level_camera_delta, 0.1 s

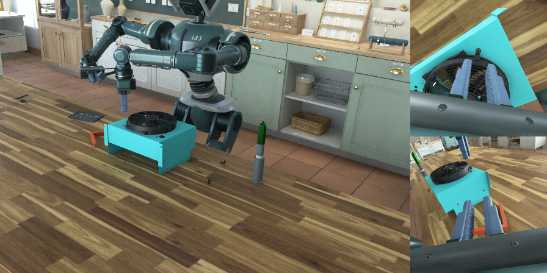R -474 547 1941, 39 16 -91, -92 0 -40, 15. L -288 559 1614, 0 100 0, -16 0 99, 22. Base. Camera 770, 2 38 92, 100 -5 0

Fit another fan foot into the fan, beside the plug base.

R500497500 L500497500500500500500
